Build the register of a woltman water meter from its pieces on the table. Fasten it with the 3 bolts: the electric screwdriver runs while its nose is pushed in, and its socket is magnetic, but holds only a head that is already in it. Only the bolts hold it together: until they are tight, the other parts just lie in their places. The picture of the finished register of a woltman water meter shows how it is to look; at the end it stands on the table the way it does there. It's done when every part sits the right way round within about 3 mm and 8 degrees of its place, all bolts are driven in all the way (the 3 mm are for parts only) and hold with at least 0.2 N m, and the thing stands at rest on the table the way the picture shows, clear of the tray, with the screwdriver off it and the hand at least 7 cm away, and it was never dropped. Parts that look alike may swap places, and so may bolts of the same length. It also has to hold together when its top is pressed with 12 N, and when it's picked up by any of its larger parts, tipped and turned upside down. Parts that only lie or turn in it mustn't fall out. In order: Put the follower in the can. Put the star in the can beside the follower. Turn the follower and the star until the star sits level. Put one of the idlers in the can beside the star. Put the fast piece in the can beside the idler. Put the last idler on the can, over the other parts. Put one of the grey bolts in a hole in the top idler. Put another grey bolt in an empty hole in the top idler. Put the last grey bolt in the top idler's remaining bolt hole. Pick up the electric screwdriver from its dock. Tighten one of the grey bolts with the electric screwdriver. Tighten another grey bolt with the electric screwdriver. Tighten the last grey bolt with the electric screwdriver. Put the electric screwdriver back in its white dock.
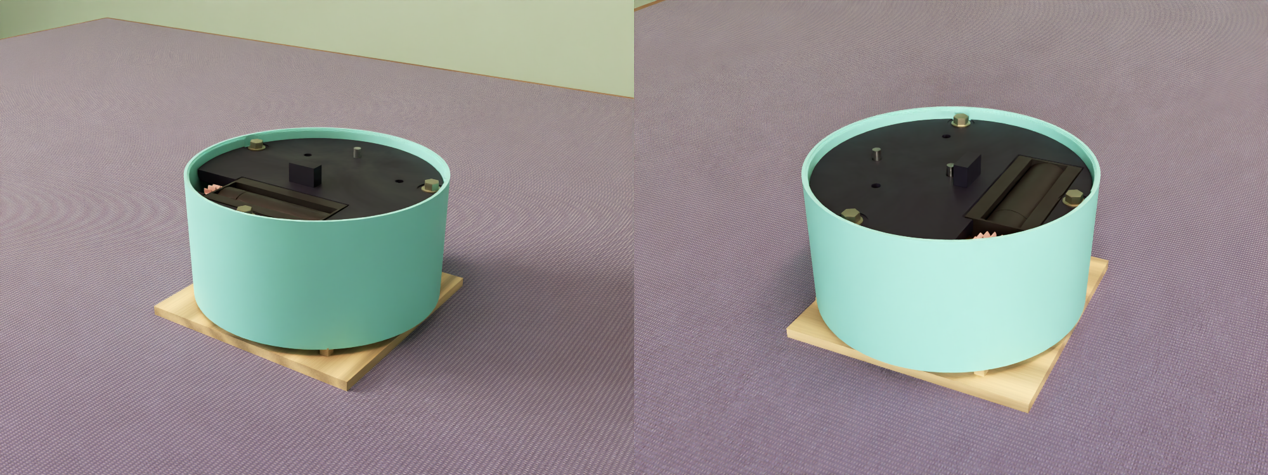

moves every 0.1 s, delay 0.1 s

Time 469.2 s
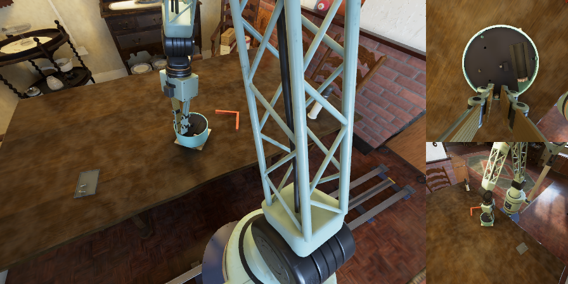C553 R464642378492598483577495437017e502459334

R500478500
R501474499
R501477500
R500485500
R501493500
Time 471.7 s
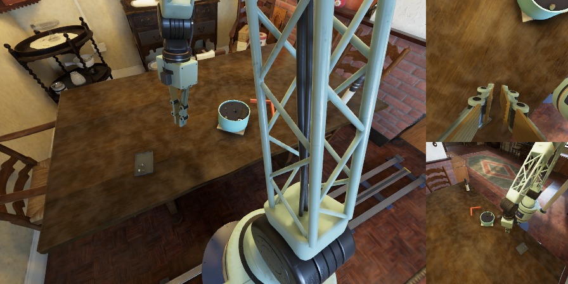C553 R465629378492598483577495437017e507454326

B499568500
B500565500
B499562499
B499559499
B500555499
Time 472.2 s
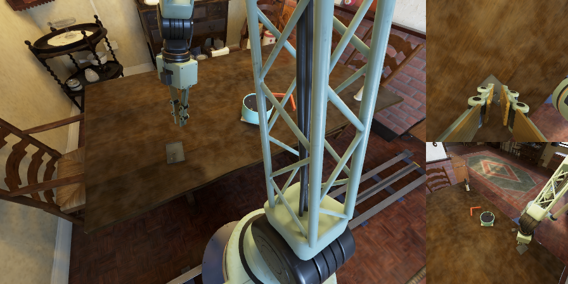C553 R465629378493598483577495437017e507454326

B499550500
B499544500
B500538500
B500532499
B499525500
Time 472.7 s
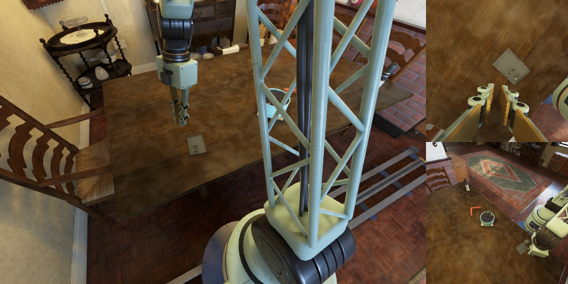C553 R465629377493598483577495437017e507454326

B499517500
B500509500
hold
hold
hold
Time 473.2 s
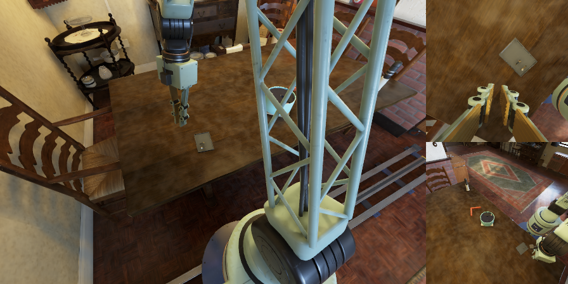C553 R465629378493598483577495437017e507454326

hold
hold
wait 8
R500500500500501500540
R501500500499504500540
R504500500498508500540
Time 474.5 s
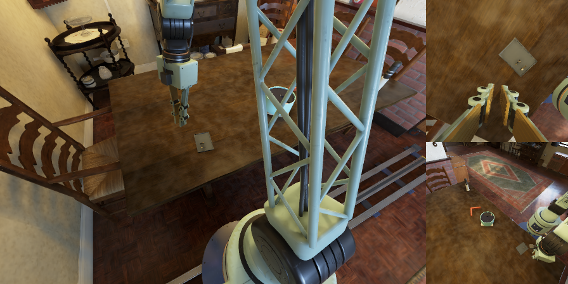C553 R465629378492598483577495436018e507454326

R506501499496513500528
R508501499494518499500
R511502499492523499500
R512502499491527499500
R513502499490529499500
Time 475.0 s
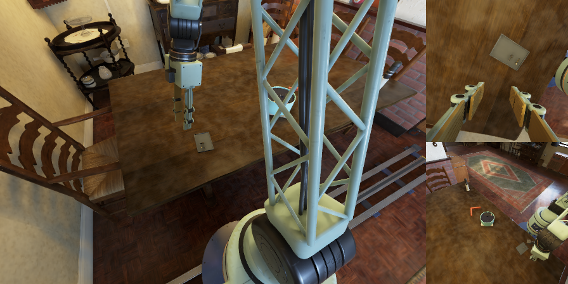C553 R468629377488597478556488418060e510455329

R513503499489530498500
R514504499488529498500
R513504499488529498500
R513504499487529498500
R512503499487529498500
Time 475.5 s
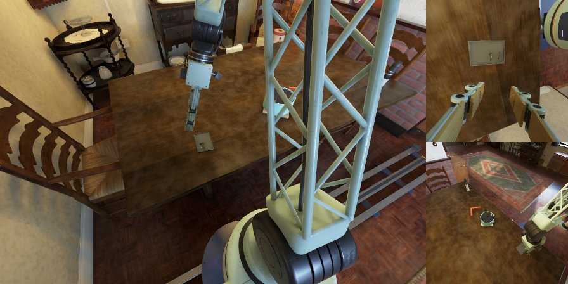C553 R474631376477592469511471405060e517457337

R513504501486528498500
R513504500486528498500
R513505501485528498500
R512504499484527498500
R512505499484527497500
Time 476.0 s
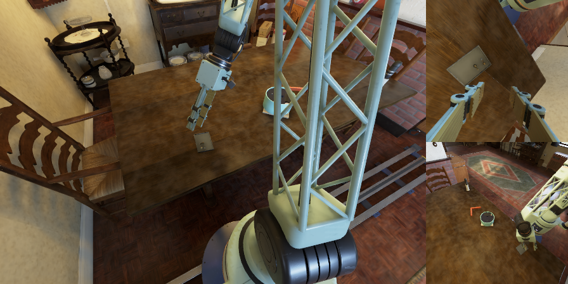C553 R481633376462585463461449423060e526461346

R512505498483526498500
R512504499483526498500
R512505501482526498500
R511505500481525499500
R511505500481525499500
